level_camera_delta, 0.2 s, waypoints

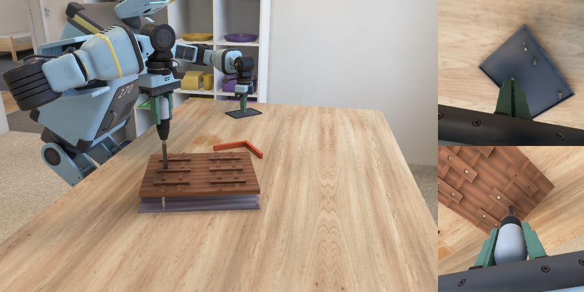R -154 309 962, 0 100 0, -57 -1 -82, 36. L 108 498 1655, -1 100 -1, 39 1 92, 2. Base. Camera 1286, 0 38 93, 100 1 0

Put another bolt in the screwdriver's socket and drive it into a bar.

R502488504500500500465 L498474487490489504503 B500500500
